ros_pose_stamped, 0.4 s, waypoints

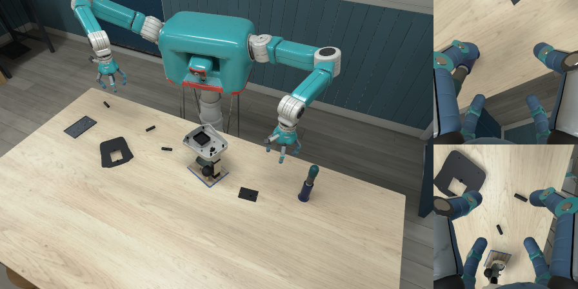R 332 -348 301, 0 0 -100, -58 81 0, 71, tips 0 -42 123, 42 0 123, 0 42 123, -43 0 123. L 476 445 254, -1 0 -100, 12 -99 0, 81, tips 0 47 123, 47 0 123, 0 -47 123, -47 0 123. Base. Camera 1230 432 1079, -64 -21 -74, -30 96 -1
right_pose: {position: {x: 0.3317, y: -0.3477, z: 0.3009}, orientation: {x: 0.307, y: -0.952, z: -0.001, w: 0.002}}
right_gripper: {position: 0.0709}
right_thumb: {thumb_x: 0.0000, thumb_y: -0.0422, thumb_z: 0.1231}
right_index: {index_x: 0.0422, index_y: 0.0000, index_z: 0.1232}
right_middle: {middle_x: 0.0000, middle_y: 0.0422, middle_z: 0.1230}
right_ring: {ring_x: -0.0432, ring_y: 0.0000, ring_z: 0.1231}
left_pose: {position: {x: 0.4760, y: 0.4449, z: 0.2541}, orientation: {x: 0.998, y: 0.059, z: -0.003, w: 0.001}}
left_gripper: {position: 0.0807}
left_thumb: {thumb_x: 0.0000, thumb_y: 0.0473, thumb_z: 0.1231}
left_index: {index_x: 0.0468, index_y: 0.0000, index_z: 0.1231}
left_middle: {middle_x: 0.0000, middle_y: -0.0468, middle_z: 0.1235}
left_ring: {ring_x: -0.0468, ring_y: 0.0000, ring_z: 0.1234}
base: {forward: 0.0000, left: 0.0000, turn_left: 0.000}

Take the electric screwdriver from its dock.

right_pose: {position: {x: 0.3318, y: -0.3480, z: 0.3006}, orientation: {x: 0.307, y: -0.952, z: -0.001, w: 0.002}}
right_gripper: {position: 0.0714}
right_thumb: {thumb_x: 0.0000, thumb_y: -0.0431, thumb_z: 0.1231}
right_index: {index_x: 0.0429, index_y: 0.0000, index_z: 0.1232}
right_middle: {middle_x: 0.0000, middle_y: 0.0425, middle_z: 0.1230}
right_ring: {ring_x: -0.0434, ring_y: 0.0000, ring_z: 0.1231}
left_pose: {position: {x: 0.4800, y: 0.5799, z: 0.2632}, orientation: {x: 0.985, y: -0.173, z: -0.003, w: -0.002}}
left_gripper: {position: 0.0841}
left_thumb: {thumb_x: 0.0000, thumb_y: 0.0488, thumb_z: 0.1230}
left_index: {index_x: 0.0491, index_y: 0.0000, index_z: 0.1229}
left_middle: {middle_x: 0.0000, middle_y: -0.0491, middle_z: 0.1233}
left_ring: {ring_x: -0.0490, ring_y: 0.0000, ring_z: 0.1233}
